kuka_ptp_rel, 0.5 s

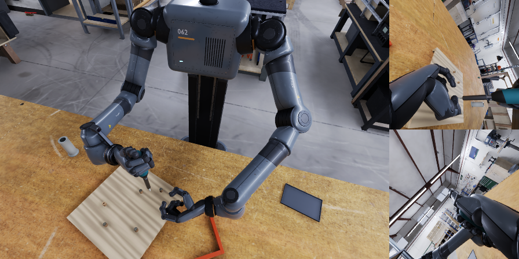R joints 14 16 -3 98 119 -69 15, 513 -32 1098, -49 84 24, 87 46 18, 0, tips 69 94 79, 24 40 80, 6 35 74, -12 28 65. L joints 35 37 -47 73 133 -45 22, 567 -5 901, -37 -93 5, -82 35 46, 10, tips 17 -28 107, 26 -65 109, 6 -44 74, -13 -40 67. Torso joints 706. Base. Camera 780 136 1542, -63 -15 -76, -25 97 2

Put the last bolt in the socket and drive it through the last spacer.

R: PTP_REL {A1 2.95, A2 2.71, A3 6.82, A4 -8.92, A5 2.93, A6 -5.41, A7 -2.42}
L: PTP_REL {A1 -0.03, A2 0.99, A3 -0.05, A4 1.51, A5 -0.13, A6 0.85, A7 1.03}
L: GRIP(9.7)
